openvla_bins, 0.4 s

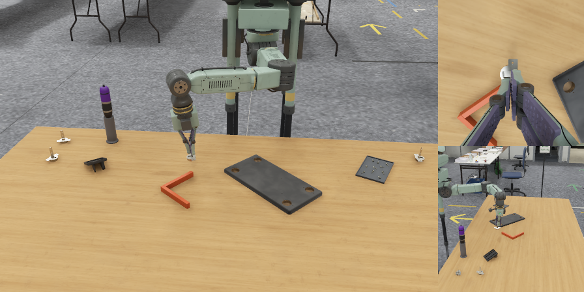R -98 8 1387, 11 82 56, 98 -19 9, 0. Base. Camera 788, -1 -87 -50

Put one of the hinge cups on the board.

196 136 109 128 84 82 1 128 128 128
